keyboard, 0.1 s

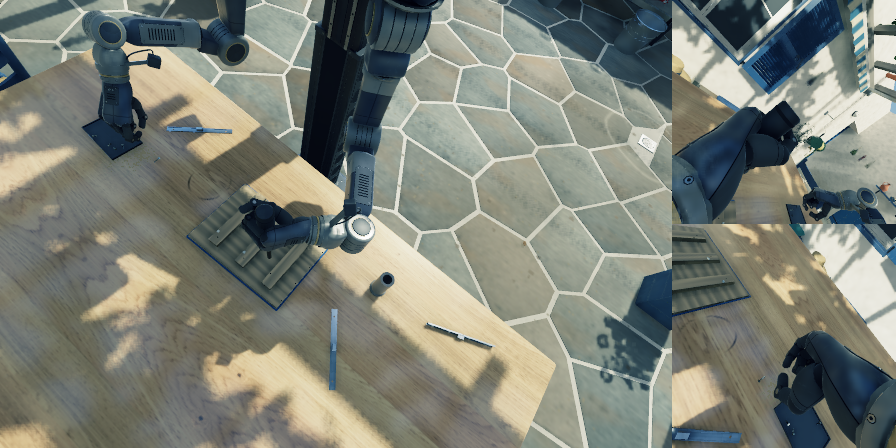R -378 781 595, 14 98 11, -15 13 -98, 1, tips 17 35 106, 19 59 107, 7 43 74, -10 40 66, -21 38 59. L -79 599 310, -82 -7 57, 56 13 82, 0, tips 36 -63 103, 20 -36 70, 5 -34 70, -9 -30 66, -22 -29 64. Base. Camera 907, 15 89 42, 99 -17 0

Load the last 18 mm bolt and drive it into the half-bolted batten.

R> f7 k1 q7 l1 x1
